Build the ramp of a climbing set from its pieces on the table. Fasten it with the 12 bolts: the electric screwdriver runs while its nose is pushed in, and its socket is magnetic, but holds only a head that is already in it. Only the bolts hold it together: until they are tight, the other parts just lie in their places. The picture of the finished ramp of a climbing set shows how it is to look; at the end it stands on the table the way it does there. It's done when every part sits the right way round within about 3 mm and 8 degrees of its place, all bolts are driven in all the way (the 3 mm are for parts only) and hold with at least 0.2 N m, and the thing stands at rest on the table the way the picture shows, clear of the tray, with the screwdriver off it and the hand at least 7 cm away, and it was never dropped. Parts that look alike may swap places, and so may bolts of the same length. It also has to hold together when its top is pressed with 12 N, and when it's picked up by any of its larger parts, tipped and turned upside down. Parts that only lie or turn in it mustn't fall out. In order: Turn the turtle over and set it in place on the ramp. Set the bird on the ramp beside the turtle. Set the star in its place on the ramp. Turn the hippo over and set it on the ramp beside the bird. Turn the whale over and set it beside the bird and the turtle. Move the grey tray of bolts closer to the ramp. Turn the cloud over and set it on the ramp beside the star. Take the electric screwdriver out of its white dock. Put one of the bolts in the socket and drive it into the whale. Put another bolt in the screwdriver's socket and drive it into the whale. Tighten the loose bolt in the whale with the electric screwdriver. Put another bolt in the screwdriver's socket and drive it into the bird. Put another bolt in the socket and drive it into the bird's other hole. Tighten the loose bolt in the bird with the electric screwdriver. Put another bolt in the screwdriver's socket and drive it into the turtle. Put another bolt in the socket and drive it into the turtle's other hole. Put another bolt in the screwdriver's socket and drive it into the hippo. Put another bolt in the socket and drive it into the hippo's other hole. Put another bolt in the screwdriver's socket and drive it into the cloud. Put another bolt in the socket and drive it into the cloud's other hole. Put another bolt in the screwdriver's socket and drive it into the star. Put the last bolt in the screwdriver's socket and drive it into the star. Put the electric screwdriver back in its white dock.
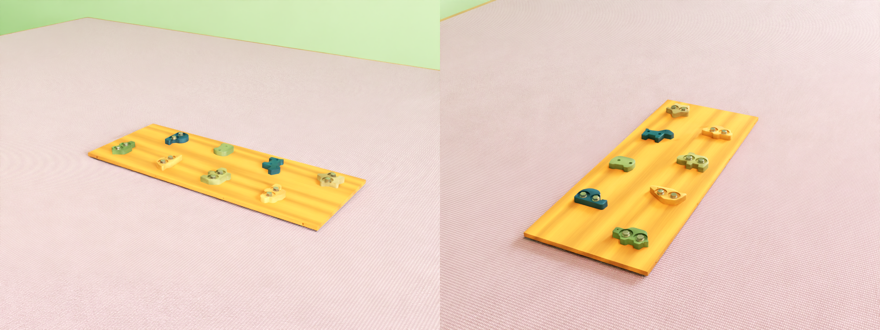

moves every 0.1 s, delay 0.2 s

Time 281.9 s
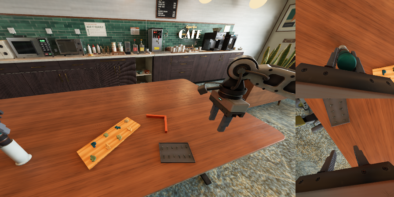C531 R566573324500600500500500600050e619534277 L363577316482594530586501551033e371535228 E490531

L499470501e501491504
L499465501
L499464500
L500464500
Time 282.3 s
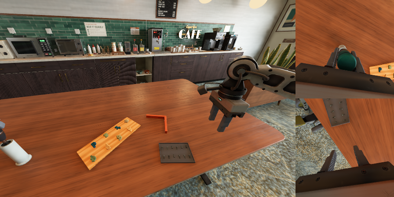C531 R566574324500600500500500600050e619535277 L363568316482594530586500551033e371533229 E490531

L501464501
L501464501
L501465500
L500469499e504487507
